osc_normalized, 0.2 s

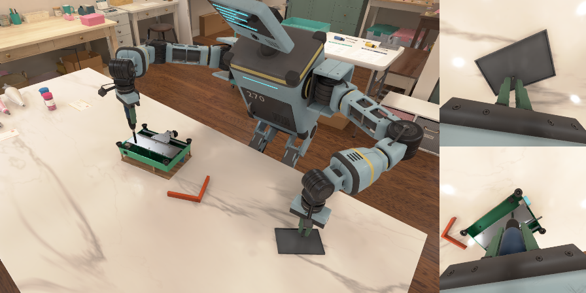R 595 -325 208, 1 0 -100, -17 -99 0, 34. L 490 424 31, 0 0 -100, 7 -100 0, 12. Base. Camera 1126 597 827, -61 -52 -60, -65 76 1

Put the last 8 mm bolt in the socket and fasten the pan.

[0.000, 0.000, 0.000, 0.000, 0.000, 0.000, 1.00, -0.033, -0.004, 0.006, 0.000, 0.000, 0.000, 0.78, 0.000, 0.000, 0.000]
